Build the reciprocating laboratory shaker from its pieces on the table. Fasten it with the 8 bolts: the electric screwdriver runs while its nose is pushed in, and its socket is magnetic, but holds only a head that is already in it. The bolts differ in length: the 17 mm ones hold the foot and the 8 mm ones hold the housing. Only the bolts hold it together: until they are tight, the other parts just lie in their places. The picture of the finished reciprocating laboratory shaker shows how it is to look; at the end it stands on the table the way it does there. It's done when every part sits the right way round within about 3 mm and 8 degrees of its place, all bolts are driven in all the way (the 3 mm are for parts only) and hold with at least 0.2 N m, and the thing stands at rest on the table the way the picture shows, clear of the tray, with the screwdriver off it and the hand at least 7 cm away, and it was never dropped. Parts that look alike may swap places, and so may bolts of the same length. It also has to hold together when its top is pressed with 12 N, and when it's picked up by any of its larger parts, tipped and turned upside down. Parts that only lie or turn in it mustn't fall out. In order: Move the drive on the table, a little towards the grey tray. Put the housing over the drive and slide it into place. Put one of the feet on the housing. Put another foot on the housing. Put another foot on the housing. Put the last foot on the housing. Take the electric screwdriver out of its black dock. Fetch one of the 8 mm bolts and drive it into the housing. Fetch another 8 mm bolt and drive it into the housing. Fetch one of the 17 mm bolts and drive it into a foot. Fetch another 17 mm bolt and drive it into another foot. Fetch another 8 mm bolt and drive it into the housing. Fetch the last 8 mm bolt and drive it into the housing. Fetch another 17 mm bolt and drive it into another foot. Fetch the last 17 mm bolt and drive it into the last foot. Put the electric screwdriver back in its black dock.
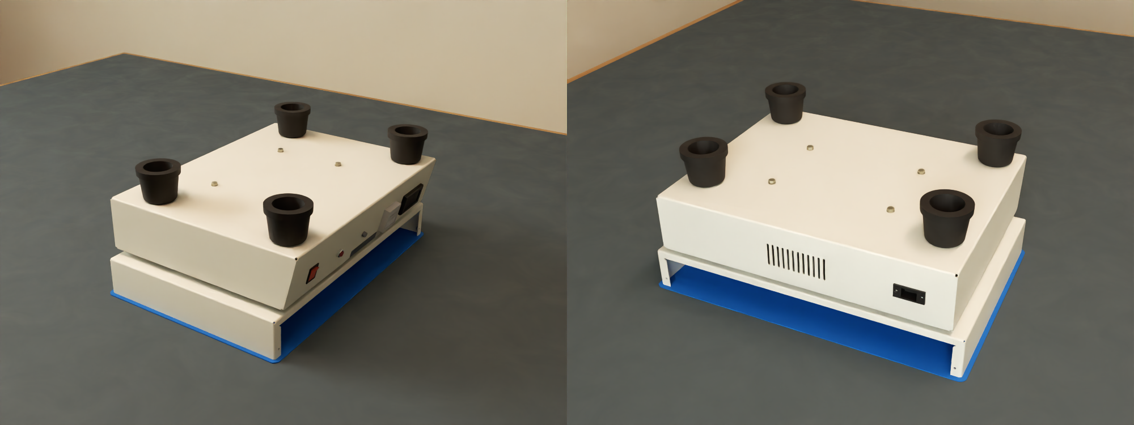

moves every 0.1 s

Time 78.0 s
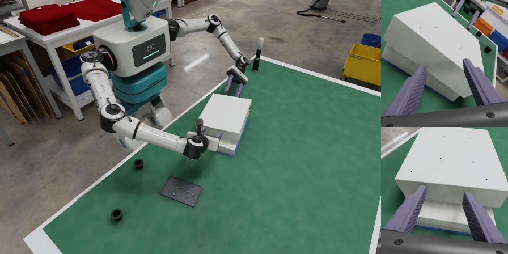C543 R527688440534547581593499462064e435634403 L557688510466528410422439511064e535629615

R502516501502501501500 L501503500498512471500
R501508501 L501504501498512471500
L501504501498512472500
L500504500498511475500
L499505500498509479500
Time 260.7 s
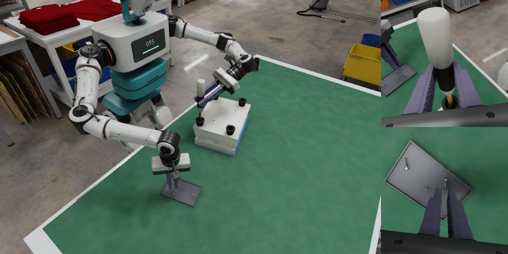C543 R485701377499600505401500486010e414630397 L509652448421546460455500589030e548630548

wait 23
L500501500
L500502500
L501503500
L501504500
L500505500
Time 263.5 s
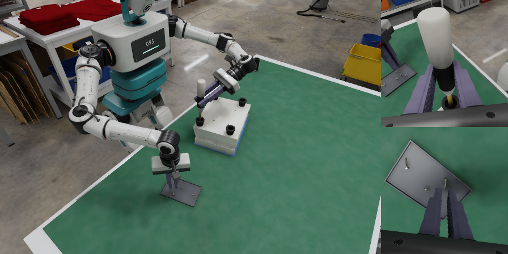C543 R485701377499600505401500486010e414630397 L509652448420545460455500589030e548631548

L500506500
hold
L500505500
hold
hold
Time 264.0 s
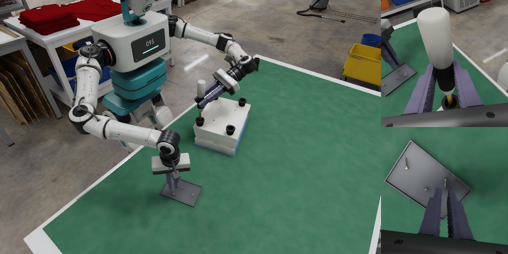C543 R485701377499600505401500486010e414630397 L509653448420545460455500589030e548631549

hold
hold
hold
hold
hold
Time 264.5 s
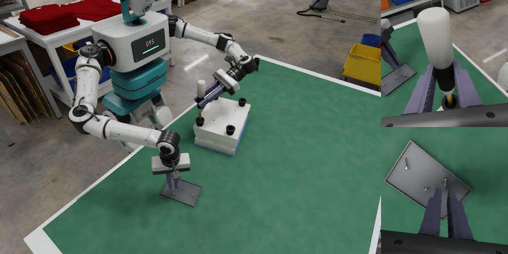C543 R485701377499600505401500486010e414630397 L509653448420545460455500589030e548631549

hold
hold
hold
hold
hold
